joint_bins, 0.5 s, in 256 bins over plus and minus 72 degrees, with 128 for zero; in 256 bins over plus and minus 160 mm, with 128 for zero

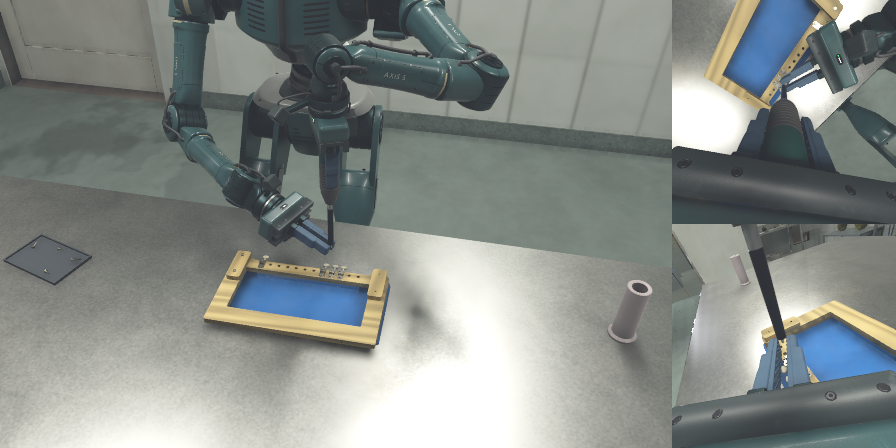R joints 24 4 -49 80 -109 29 -54, 468 163 80, 34 90 -27, 94 -35 1, 8. L joints 75 37 -64 98 80 -108 -9, 474 173 245, -1 1 -100, -91 -41 1, 35. Torso joints 406. Base. Camera 1361 393 832, -77 -18 -61, -23 97 0

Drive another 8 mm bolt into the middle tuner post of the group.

126 132 129 132 129 128 128 103 130 128 126 128 129 129 128 2 129 128 128 128
